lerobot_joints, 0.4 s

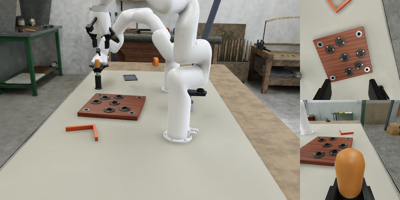R joints -17 38 -13 100 62 100 34, 547 -341 130, -3 95 -30, 100 3 -1, 31. L joints 61 -3 -24 99 -2 83 106, 438 60 358, 1 0 -100, 94 -35 1, 60. Camera 164 1414 565, 2 -94 -34, -100 -3 2
{"right_j1.pos": -16.9, "right_j2.pos": 38.4, "right_j3.pos": -12.6, "right_j4.pos": 100.3, "right_j5.pos": 62.2, "right_j6.pos": 100.2, "right_j7.pos": 34.1, "right_grip.pos": 35, "left_j1.pos": 61.1, "left_j2.pos": -3.1, "left_j3.pos": -24.4, "left_j4.pos": 98.9, "left_j5.pos": -1.8, "left_j6.pos": 83.5, "left_j7.pos": 106.3, "left_grip.pos": 68}

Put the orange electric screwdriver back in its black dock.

{"right_j1.pos": -17.0, "right_j2.pos": 39.7, "right_j3.pos": -12.4, "right_j4.pos": 100.1, "right_j5.pos": 62.3, "right_j6.pos": 99.8, "right_j7.pos": 33.3, "right_grip.pos": 22, "left_j1.pos": 61.1, "left_j2.pos": -3.1, "left_j3.pos": -24.4, "left_j4.pos": 98.8, "left_j5.pos": -1.8, "left_j6.pos": 83.5, "left_j7.pos": 106.3, "left_grip.pos": 68}
